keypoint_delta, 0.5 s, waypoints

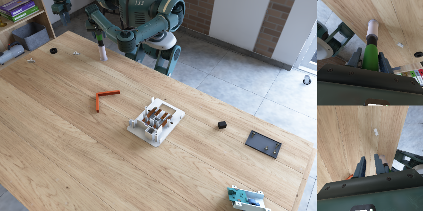R -521 760 1309, 1 100 0, 34 -1 94, 24. L -353 859 1324, -3 94 34, -100 -1 -8, 47. Base. Camera 1027, 0 75 66, 100 0 0

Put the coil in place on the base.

L500401500 B500500500
